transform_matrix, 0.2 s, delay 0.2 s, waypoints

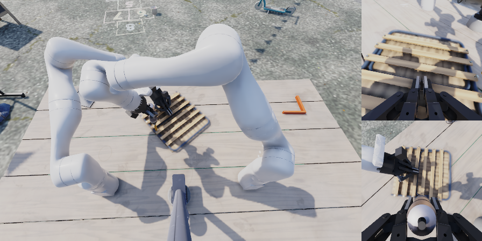R 321 111 226, 31 -31 -90, -71 -70 0, 38. L 442 46 48, -53 -53 -66, -76 65 8, 6. Camera -92 -3 811, 52 -2 -85, -4 -100 0
right matrix: 0.633 -0.711 0.307 0.321 -0.640 -0.703 -0.310 0.111 0.436 0.000 -0.900 0.226; gripper: 0.038
left matrix: -0.389 -0.755 -0.528 0.442 -0.542 0.651 -0.532 0.046 0.745 0.079 -0.663 0.048; gripper: 0.006

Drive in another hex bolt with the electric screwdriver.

right matrix: 0.634 -0.709 0.309 0.317 -0.639 -0.706 -0.305 0.115 0.434 -0.004 -0.901 0.219; gripper: 0.028
left matrix: -0.387 -0.757 -0.527 0.441 -0.545 0.649 -0.531 0.048 0.744 0.081 -0.664 0.043; gripper: 0.008
